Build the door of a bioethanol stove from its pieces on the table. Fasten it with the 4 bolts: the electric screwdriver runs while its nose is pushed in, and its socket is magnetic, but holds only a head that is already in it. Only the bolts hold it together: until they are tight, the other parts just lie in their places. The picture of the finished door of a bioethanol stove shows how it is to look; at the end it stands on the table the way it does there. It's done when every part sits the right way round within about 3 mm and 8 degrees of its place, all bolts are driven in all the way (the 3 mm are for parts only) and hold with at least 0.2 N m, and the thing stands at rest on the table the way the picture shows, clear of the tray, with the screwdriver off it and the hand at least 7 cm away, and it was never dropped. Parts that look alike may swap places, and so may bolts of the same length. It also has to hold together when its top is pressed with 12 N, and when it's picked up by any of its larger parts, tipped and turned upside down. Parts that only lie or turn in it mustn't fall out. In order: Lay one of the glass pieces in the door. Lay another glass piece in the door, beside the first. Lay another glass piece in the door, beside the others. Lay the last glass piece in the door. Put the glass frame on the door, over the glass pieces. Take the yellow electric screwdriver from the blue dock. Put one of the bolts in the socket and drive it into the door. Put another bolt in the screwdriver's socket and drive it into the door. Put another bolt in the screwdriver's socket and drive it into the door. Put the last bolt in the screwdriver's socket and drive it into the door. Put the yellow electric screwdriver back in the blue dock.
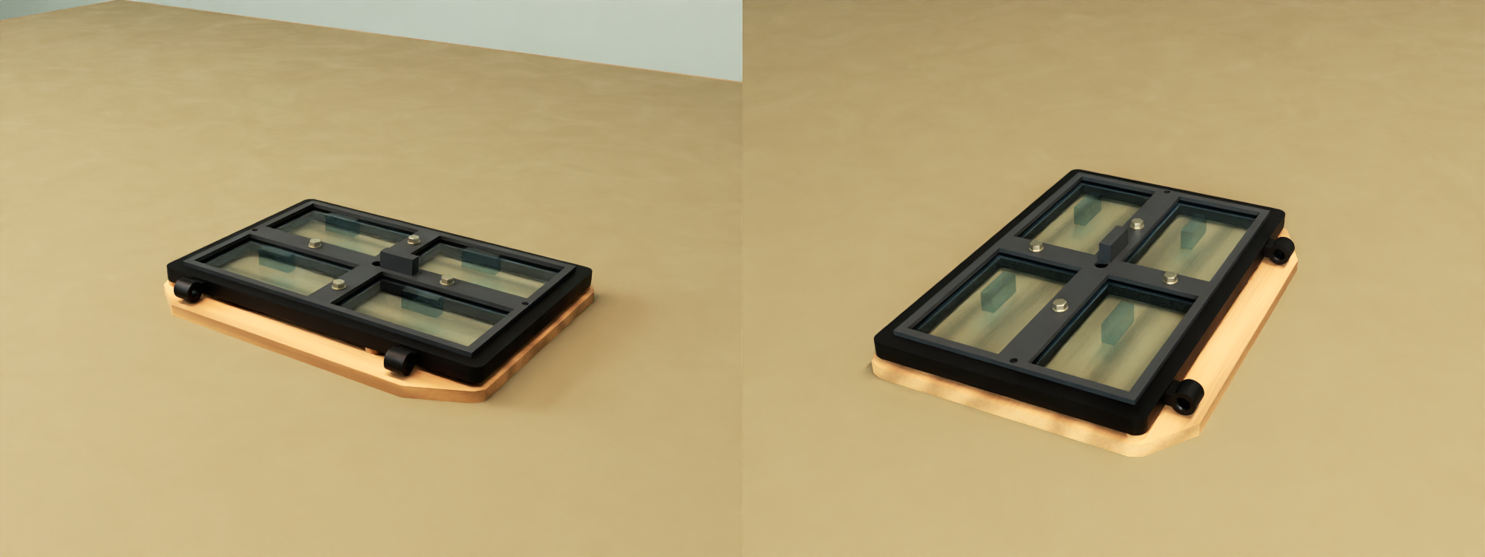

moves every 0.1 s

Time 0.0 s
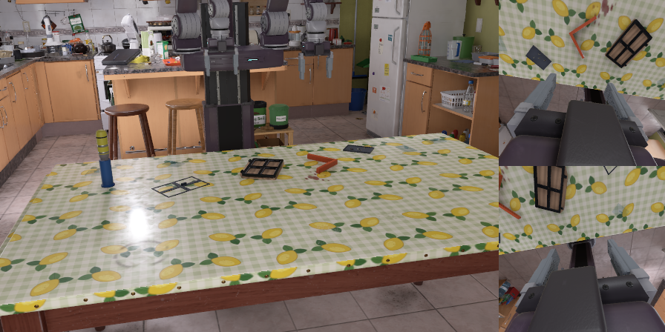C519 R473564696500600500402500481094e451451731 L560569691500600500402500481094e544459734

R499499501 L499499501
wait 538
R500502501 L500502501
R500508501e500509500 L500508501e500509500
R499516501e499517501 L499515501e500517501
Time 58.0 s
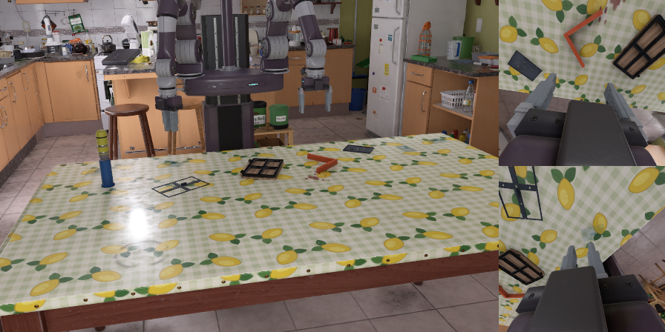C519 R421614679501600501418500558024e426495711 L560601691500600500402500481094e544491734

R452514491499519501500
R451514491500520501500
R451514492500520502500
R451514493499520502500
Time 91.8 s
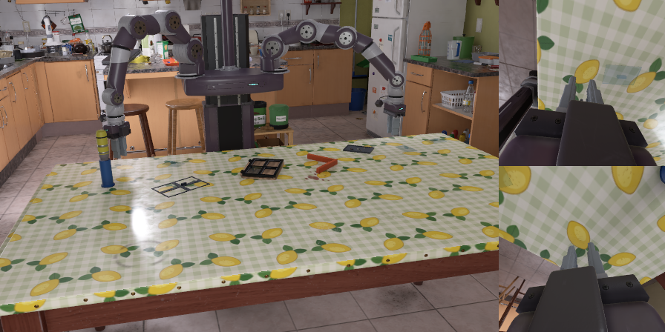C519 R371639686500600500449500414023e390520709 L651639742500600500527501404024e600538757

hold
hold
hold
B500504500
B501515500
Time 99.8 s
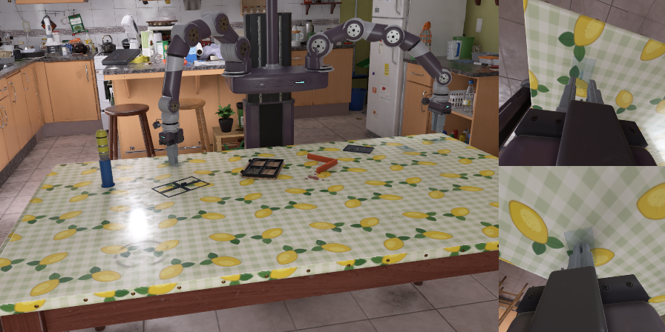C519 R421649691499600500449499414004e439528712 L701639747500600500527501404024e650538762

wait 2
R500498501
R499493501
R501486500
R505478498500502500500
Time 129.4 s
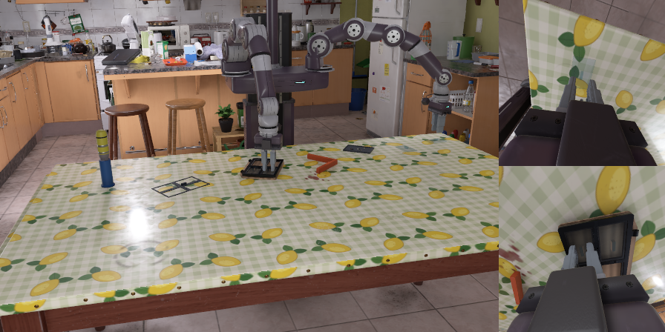C519 R514646655500600499403500523019e504531693 L701639747500600500527501404024e650537762

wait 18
L499498501
R499495501 L498494500500501500500
R498489501 L496491498500503500500
R493483502500501500500 L490490495500510500500
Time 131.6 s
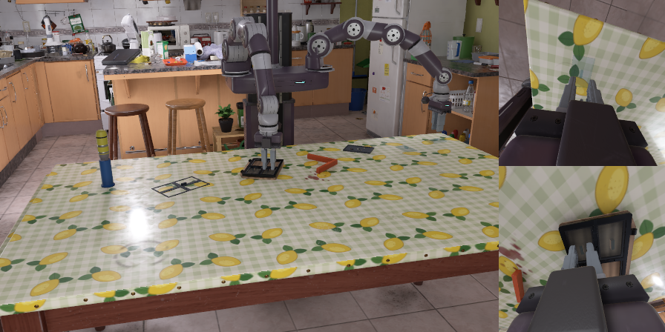C519 R514644655500600498403500523019e503529694 L701637747500600501525501403024e650535761

R487479504500503500500 L483492491500517500500
R475478508500507500500 L476494487500523500500
R464481512501510500500 L473496484500526500500
R457484515501512500500 L471497483500528500500
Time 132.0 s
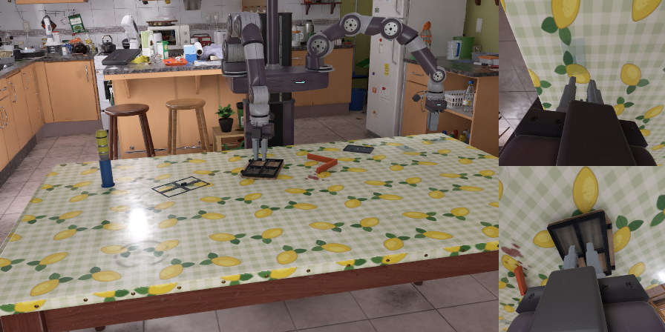C519 R504635658500600498405500532019e497519696 L692635741500600501493501400024e646529758

R454487515501513500500 L470498483500530500500
R453489515501513500500 L471499483500530501500
R453491516501513500500 L471499483500529501500
R454493516500513500500 L470499484500529500500
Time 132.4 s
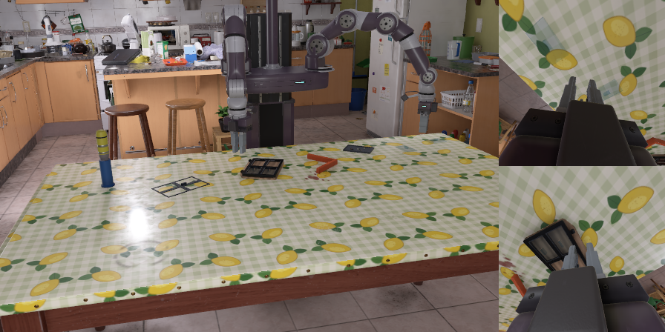C519 R485631664500600499413501550019e484512699 L680635733500600501451501413024e640524752

R453493516500514500500 L470499484499529500500
R453492517501514500500 L471499484500529501500
R453492516501513501500 L472500484500529501500
R458494514501511501500 L475502485500525500500
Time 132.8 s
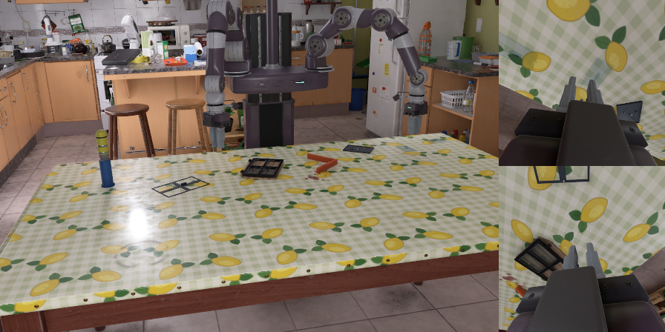C519 R465627670501600499425501566019e471508703 L667635726500600501418501443024e635520746

R465495512501510501500 L479504488500520500500
R473496509501508501500 L487507493500513501500
R481497506500505500500 L494509497499507501500
R491498504 L498506499
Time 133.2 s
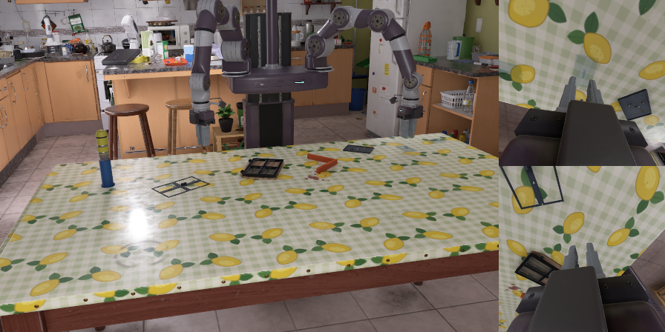C519 R453626674501600500433500574019e464507705 L661638722500600501408500462024e632521743

hold
R499499501
hold
hold
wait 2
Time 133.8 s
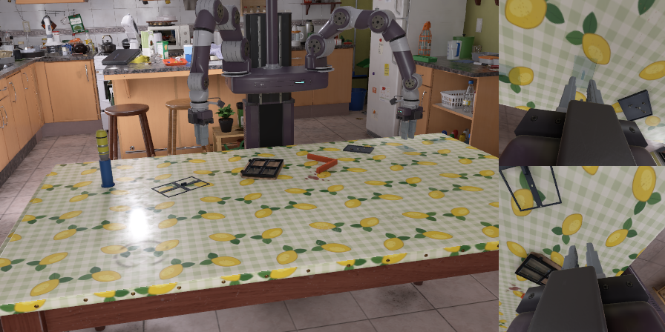C519 R453626674500600500433500574019e463507706 L661639722500600500408500462024e632522743

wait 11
L499501501
L499505501
L499511500
L498516499501499499500
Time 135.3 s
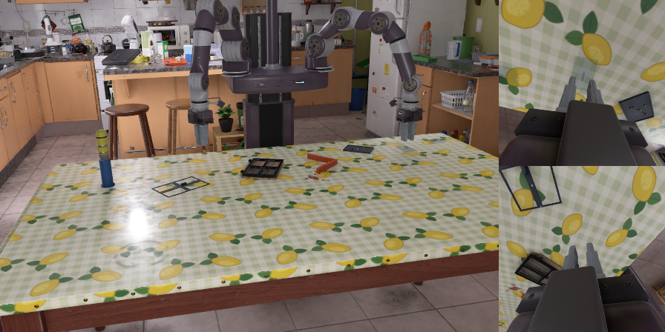C519 R453626674500600500433500574019e463507706 L661642722500600500408500462024e633524742

L498517500
L499514500
L499510501
L499507501
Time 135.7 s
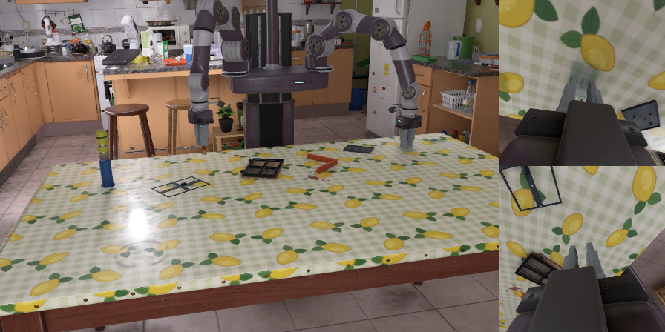C519 R453626674500600500433500574019e463507706 L661648722500600501408501461024e634530741

hold
hold
L499500501500500500476
hold
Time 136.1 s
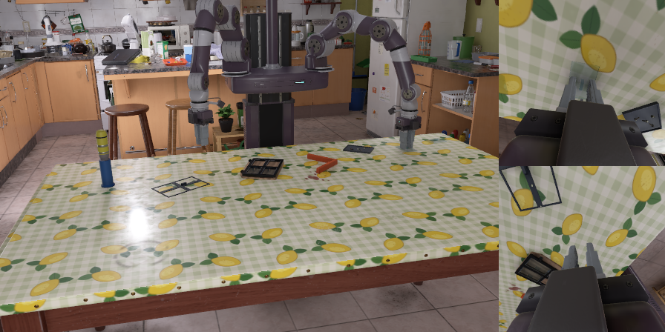C519 R453626674500600500433500574019e463507706 L661649722501600501408501461012e634531741

L500499501
hold
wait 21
L499496500
L499492501
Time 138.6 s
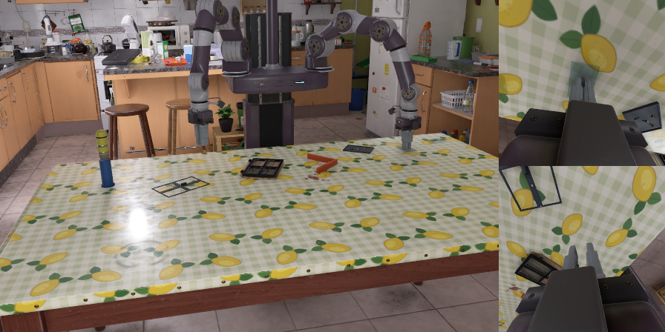C519 R453626674500600500433500574019e463507706 L661649722501600501408501461005e634530741

L498485500
L495477498500501500500
L485474493500502500500
L472476487500504500500
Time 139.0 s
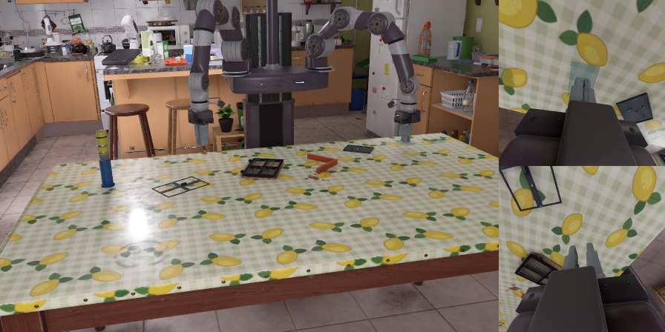C519 R453626674500600500433500574019e463507706 L658641720501600501407501462005e630522741

L462482482500505500500
L457489479500506500500
L456495479500506500500
L454498479500506500500
